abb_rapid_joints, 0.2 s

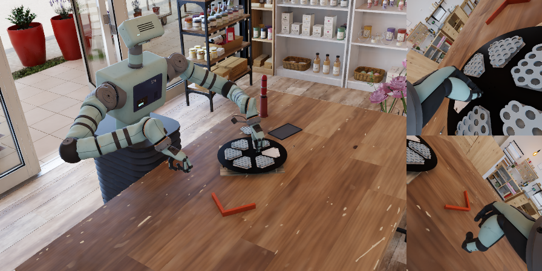R joints 46 74 -30 124 81 -86 72, 504 -260 148, 0 0 -100, 98 18 0, 18, tips 14 18 91, 14 60 92, 5 36 62. L joints 48 47 -36 97 69 -75 41, 581 179 41, 0 0 -100, -90 44 0, 0, tips 12 -37 104, 14 -43 105, 6 -36 60. Torso joints 190. Base. Camera 1389 -1215 1007, -55 68 -48, 80 59 -7
T_ROB_R: MoveAbsJ [46.1,74.2,-30.4,123.6,81.1,-85.5,71.5], vmax, fine, tool0;
T_ROB_R: g_MoveTo 17.9;
T_ROB_R: Set_thumb [13.8,17.9,90.7];
T_ROB_R: Set_index [14.1,60.3,91.8];
T_ROB_R: Set_middle [5.4,36.5,62.4];
T_ROB_L: MoveAbsJ [48.4,46.6,-35.8,97.1,68.5,-75.4,40.7], vmax, fine, tool0;
T_ROB_L: g_MoveTo 0.0;
T_ROB_L: Set_thumb [11.9,-36.8,104.2];
T_ROB_L: Set_index [14.0,-42.9,105.4];
T_ROB_L: Set_middle [5.7,-36.2,59.6];
Set_torso [189.6];
Set_base [0.0,0.0,0.0];

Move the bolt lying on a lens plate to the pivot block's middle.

T_ROB_R: g_MoveTo 18.2;
T_ROB_R: Set_thumb [13.5,17.6,90.5];
T_ROB_R: Set_index [14.2,60.4,91.7];
T_ROB_R: Set_middle [5.4,36.5,62.5];
T_ROB_L: MoveAbsJ [48.7,45.9,-36.2,97.2,68.0,-75.8,41.6], vmax, fine, tool0;
T_ROB_L: g_MoveTo 0.3;
T_ROB_L: Set_thumb [13.0,-38.4,103.7];
T_ROB_L: Set_index [14.1,-40.8,104.7];
T_ROB_L: Set_middle [5.6,-36.2,59.9];
